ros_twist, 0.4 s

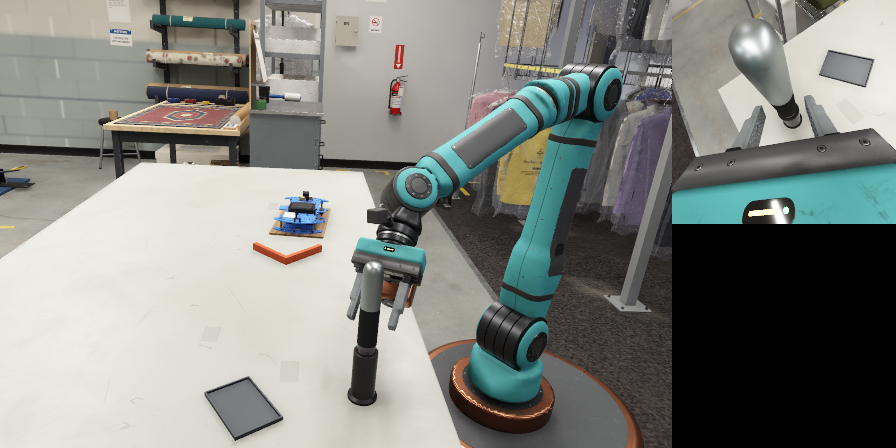R 512 335 140, 37 63 -68, 86 -51 0, 56. Base. Camera 688 991 534, -16 -93 -34, -99 15 5

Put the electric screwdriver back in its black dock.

twist: {linear: {x: -0.034, y: -0.059, z: 0.027}, angular: {x: 0.00, y: 0.00, z: 0.00}}
gripper: {position: 0.056}
cmd_vel: {linear: {x: 0.000, y: 0.000}, angular: {z: 0.000}}
